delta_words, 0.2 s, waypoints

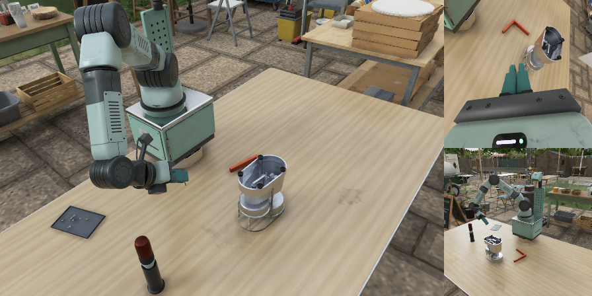R -142 612 659, 55 62 56, 82 -51 -25, 6. Camera 848, -3 62 79, 100 5 0

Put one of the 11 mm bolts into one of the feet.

R right 51 up 6 away 12 tipaway 11 cw 7 tipleft 1 close 6
